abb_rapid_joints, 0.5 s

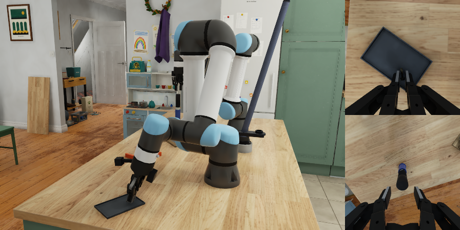R joints -21 -10 110 100 90 -1, 494 -443 275, 1 0 -100, 35 94 0, 50. L joints -78 2 146 153 71 105, 334 713 39, 33 2 -95, 5 -100 0, 10. Camera -58 1540 522, 28 -94 -21, -96 -29 1
T_ROB_R: MoveAbsJ [-21.0,-10.0,109.8,100.0,89.8,-0.7], vmax, fine, tool0;
T_ROB_R: g_MoveTo 50.4;
T_ROB_L: MoveAbsJ [-78.3,1.7,145.8,152.5,71.3,105.2], vmax, fine, tool0;
T_ROB_L: g_MoveTo 10.2;

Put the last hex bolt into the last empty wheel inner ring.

T_ROB_R: MoveAbsJ [-21.1,-10.0,109.9,100.0,89.6,-0.8], vmax, fine, tool0;
T_ROB_L: MoveAbsJ [-79.0,3.9,146.2,154.2,70.3,101.9], vmax, fine, tool0;
T_ROB_L: g_MoveTo 25.4;
